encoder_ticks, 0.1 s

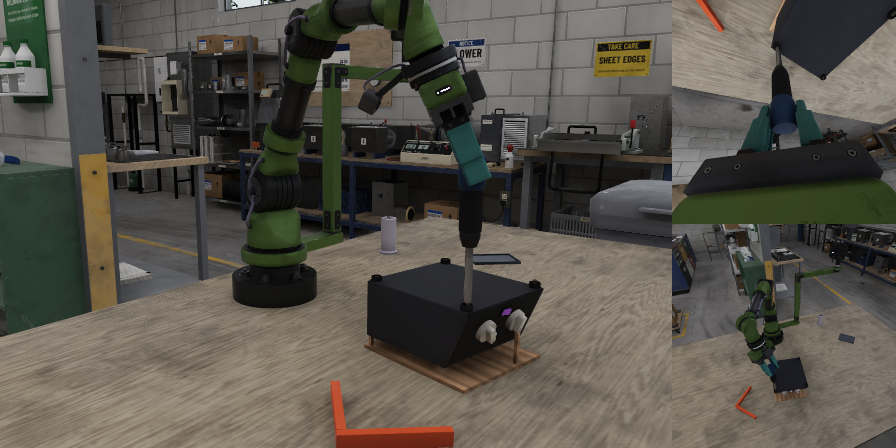R joints 12 22 -17 73 3 89 -91, 487 -127 297, 34 25 -91, -54 84 3, 34. Camera 821 -805 378, -62 76 -20, 77 64 0
2184,2301,1858,2881,2079,3066,1015,34

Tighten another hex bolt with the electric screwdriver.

2182,2300,1857,2881,2075,3063,1018,1
